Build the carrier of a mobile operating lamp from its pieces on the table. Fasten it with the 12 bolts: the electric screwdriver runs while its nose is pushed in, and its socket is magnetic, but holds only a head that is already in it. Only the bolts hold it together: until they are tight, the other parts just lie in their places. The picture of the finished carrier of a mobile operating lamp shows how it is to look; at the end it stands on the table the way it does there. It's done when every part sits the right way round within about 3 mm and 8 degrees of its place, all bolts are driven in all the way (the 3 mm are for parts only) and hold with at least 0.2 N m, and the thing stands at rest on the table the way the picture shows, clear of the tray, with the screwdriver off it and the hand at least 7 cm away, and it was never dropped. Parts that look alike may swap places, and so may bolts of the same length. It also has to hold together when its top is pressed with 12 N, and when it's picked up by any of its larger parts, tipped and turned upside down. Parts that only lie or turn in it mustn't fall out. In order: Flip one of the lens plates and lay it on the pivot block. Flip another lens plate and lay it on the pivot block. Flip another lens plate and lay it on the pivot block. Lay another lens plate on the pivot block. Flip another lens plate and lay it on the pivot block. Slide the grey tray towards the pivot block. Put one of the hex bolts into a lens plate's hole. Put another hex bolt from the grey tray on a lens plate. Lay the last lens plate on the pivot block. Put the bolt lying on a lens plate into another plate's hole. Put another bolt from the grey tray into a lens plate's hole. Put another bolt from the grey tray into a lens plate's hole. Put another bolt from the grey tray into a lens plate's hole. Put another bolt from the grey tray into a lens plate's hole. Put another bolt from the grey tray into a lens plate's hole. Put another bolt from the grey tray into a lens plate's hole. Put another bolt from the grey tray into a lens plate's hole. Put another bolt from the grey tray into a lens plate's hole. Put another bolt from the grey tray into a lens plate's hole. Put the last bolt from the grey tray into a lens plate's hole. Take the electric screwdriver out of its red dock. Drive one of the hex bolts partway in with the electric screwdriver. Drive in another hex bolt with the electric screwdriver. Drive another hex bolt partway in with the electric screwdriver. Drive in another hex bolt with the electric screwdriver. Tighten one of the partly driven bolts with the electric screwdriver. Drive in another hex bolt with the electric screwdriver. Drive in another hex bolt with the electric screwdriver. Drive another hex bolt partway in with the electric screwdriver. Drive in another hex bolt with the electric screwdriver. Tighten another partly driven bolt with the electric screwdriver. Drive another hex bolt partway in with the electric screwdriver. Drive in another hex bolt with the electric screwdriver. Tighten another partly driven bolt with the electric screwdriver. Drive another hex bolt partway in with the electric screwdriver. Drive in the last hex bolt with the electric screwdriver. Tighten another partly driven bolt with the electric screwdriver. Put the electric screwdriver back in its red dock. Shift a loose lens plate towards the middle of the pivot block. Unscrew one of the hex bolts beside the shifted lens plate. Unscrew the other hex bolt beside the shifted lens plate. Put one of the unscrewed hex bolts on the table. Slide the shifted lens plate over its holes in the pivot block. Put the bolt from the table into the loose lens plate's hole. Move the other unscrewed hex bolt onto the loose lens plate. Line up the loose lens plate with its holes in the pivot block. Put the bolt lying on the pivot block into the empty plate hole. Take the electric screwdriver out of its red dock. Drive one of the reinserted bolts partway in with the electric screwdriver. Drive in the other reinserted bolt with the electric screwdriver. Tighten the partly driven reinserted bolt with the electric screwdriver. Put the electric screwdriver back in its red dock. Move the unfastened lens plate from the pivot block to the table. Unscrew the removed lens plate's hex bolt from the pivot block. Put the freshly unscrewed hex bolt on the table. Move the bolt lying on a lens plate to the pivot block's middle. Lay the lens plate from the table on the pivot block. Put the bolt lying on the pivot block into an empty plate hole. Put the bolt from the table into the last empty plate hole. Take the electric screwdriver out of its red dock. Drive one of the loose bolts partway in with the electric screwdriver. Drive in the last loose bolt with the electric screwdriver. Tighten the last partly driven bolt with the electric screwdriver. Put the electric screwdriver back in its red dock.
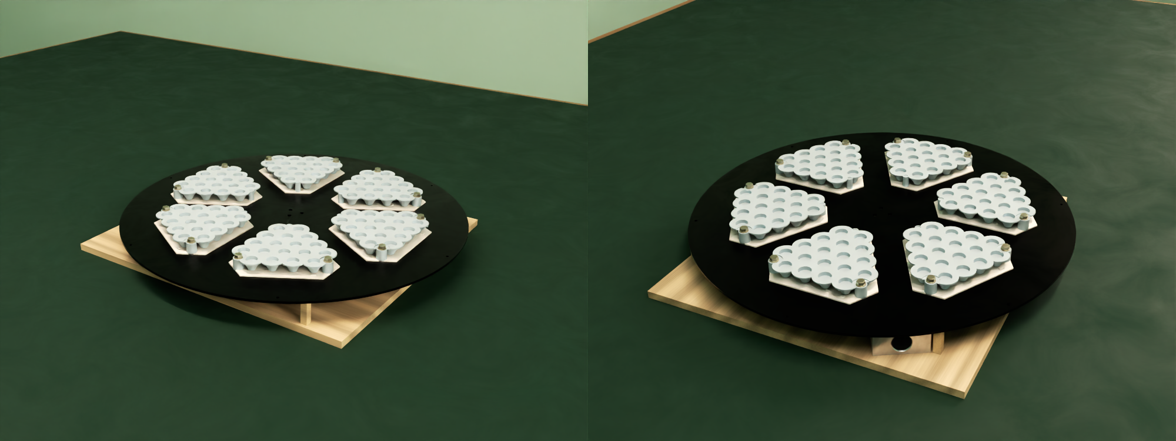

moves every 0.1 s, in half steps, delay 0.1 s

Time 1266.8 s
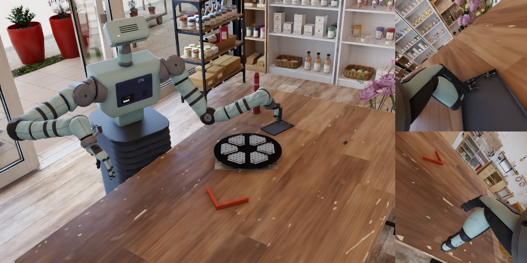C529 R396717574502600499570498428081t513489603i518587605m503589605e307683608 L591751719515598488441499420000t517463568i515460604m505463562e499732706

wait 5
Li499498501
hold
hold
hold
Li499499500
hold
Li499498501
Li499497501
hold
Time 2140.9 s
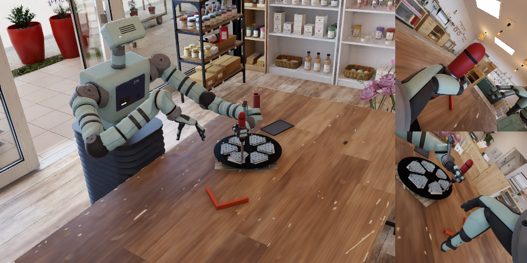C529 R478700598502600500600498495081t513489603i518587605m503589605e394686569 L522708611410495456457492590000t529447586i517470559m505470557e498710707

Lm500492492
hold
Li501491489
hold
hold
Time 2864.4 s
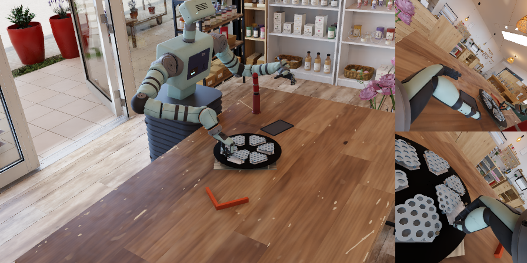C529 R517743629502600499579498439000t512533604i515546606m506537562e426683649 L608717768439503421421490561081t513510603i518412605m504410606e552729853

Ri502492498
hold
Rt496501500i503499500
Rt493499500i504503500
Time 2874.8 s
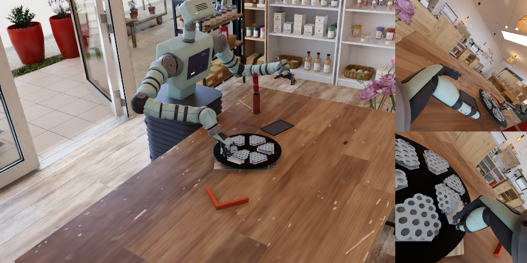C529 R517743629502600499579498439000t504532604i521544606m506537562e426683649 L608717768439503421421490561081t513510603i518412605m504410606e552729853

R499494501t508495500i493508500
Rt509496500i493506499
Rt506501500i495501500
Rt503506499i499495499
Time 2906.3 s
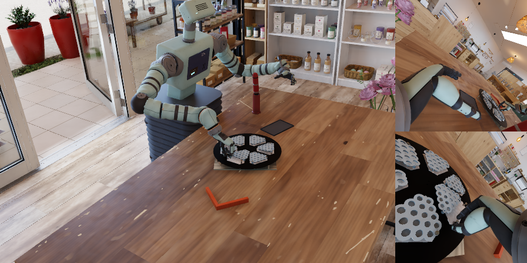C529 R517742629502600499579498439005t513527605i513552606m506537562e426683649 L607717768439503421421490561081t513510603i518412605m504410606e552729853

hold
R499496501
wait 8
Rt500504500i500496500
Rt500506500i500494500
hold
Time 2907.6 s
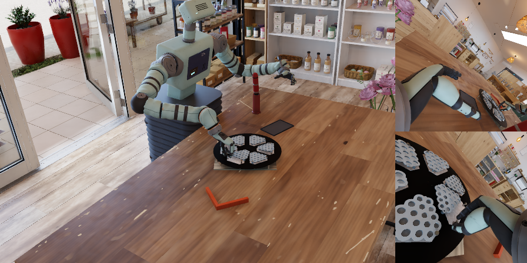C529 R517742629502600499579498439001t513529605i513550606m506537562e426683649 L607717768439503421421490561081t513510603i518412605m504410606e552729853

Rt500505500i501494500
Rt500505500i500498500
Rt500503499i501495498
Rt500505498i501492497m500500498
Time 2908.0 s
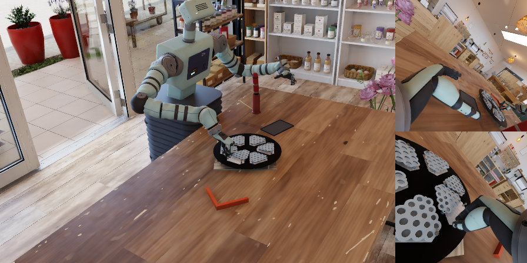C529 R517742629502600499579498439000t513532605i513546606m506537562e426683649 L608717768439503421421490561081t513510603i518412605m504410606e552729853

Rt500505497i501494497m500500497
Rt501506498i501496498
Rt501506498i500498499m500500497
Rm500500497
hold
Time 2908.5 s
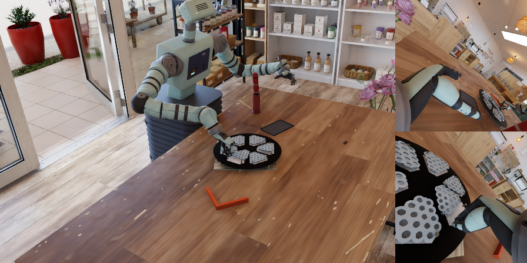C529 R517742629502600499579498439000t513533604i514543605m506537558e426683649 L608717768439503421421490561081t513510603i518412605m504410606e552729854

hold
Ri500498498m500500499
hold
hold
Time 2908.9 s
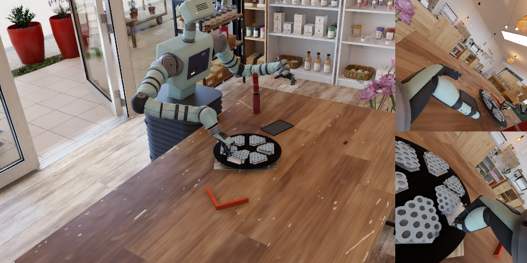C529 R518742629502600499579498439000t513533604i514543605m506537556e426683649 L608717768439503421421490561081t513510603i518412605m504410606e552729853

hold
hold
hold
hold
hold
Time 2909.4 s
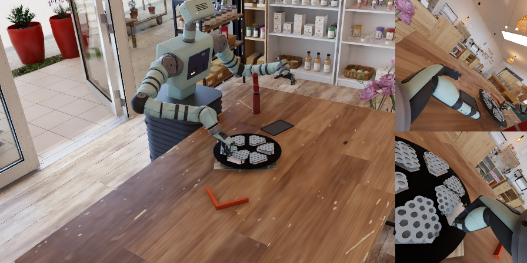C529 R518742629502600499579498439000t514534604i514543605m506537556e426683649 L608717768439503421421490561081t513510603i518412605m504410606e552729853

hold
hold
Ri500498499
Rt499503499i500497498
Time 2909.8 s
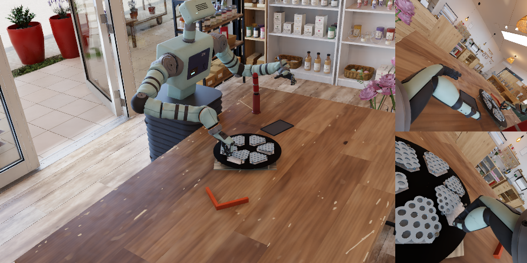C529 R518742629502600499579498439000t514535604i514543605m506537556e426683649 L608717768439503421421490561081t513510603i518412605m504410606e552729853

Ri501498498
Ri501498498
Ri500498498
R497500500t499504499
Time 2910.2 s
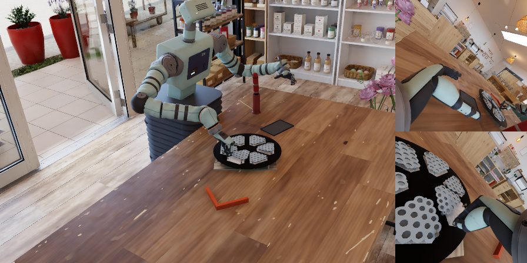C529 R518742629502600499579498439000t514535604i515541605m506537556e426683649 L608717768439503421421490561081t513510603i518412605m504410606e552729853

Rt499505500i500496499
R497500500m500500501
R497498500t499505499i500498499m500500502
Rm500500503
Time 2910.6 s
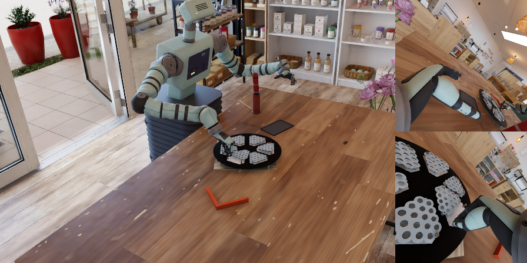C529 R518742630502600499579498439000t514535605i514542605m506537556e426683649 L608717768439503421421490561081t513510603i518412605m504410606e552729853

Rt499505498i501496498
Rt499506498i501494498m499500500
R499498501m500500498
hold
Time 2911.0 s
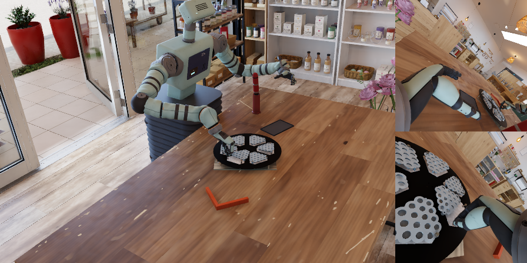C529 R518741630502600499579498439000t514537604i514542605m505537558e426683649 L608717768439503421421490561081t513510603i518412605m504410606e552729853

hold
Rm500500499
hold
hold
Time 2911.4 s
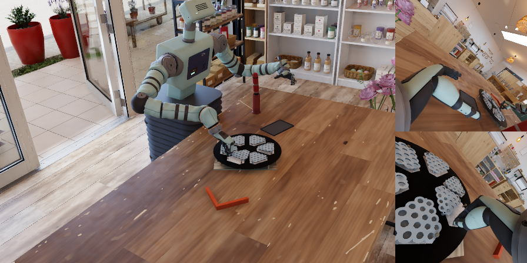C529 R518741630502600499579498439000t514537604i514542605m506537556e426683649 L608717768439503421421490561081t513510603i518412605m504410606e552729853

hold
hold
hold
R499498501
hold
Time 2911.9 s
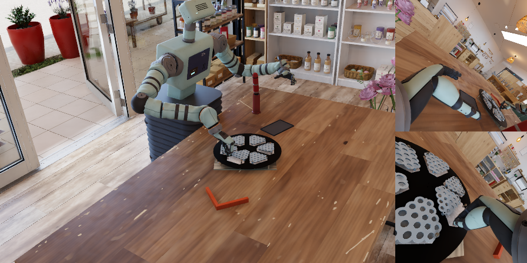C529 R518741630502600499579498439000t514537604i514542605m506537556e426683649 L608717768439503421421490561081t513510603i518412605m504410606e552729853

hold
hold
hold
hold
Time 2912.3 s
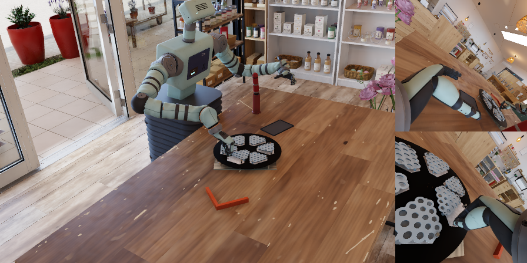C529 R518741630502600499579498439000t513537604i514542605m506537556e426683649 L608717768439503421421490561081t513510603i518412605m504410606e552729853

hold
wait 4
R499496501500496500500
R499496501500486500500
R499498499500476500500
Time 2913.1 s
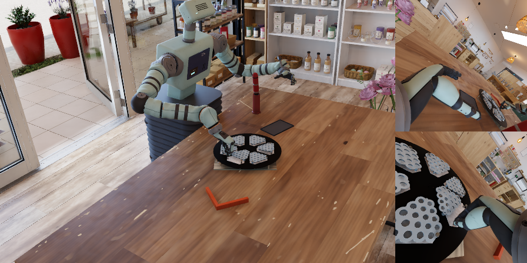C529 R518741630502600499582498443000t513537604i514542605m506537556e426682649 L608717768439503421421490561081t513510603i518412605m504410606e552729853

R499498499500470500500
R499498501500470500500
R499498501500470500500
R497498500500470500500
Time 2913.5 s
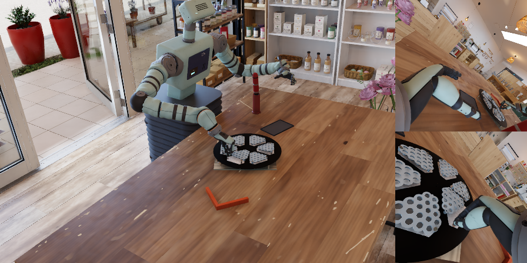C529 R517741630502600499593498463000t513537604i514542605m506537556e425681649 L607717768439503421421490561081t513510603i518412605m504410606e552729853

R497498500500470500500i501494498
R499496501500470500500
R500496500500470500500
R500496500500470500500
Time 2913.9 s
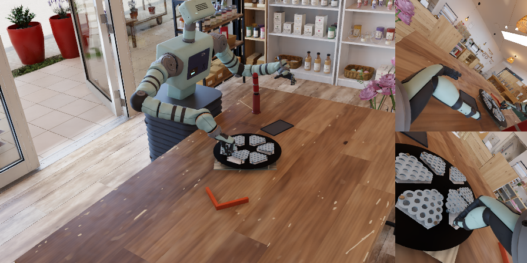C529 R517741630501600500599499486000t514536605i514542605m506537556e426681649 L607717768439503421421490561081t513510603i518412605m504410606e552729853

R499498501500470500500i501494498
R499498501500470500500t499503499i501497499
R499498499500470500500t499506498i501494498
R499498501500470500500
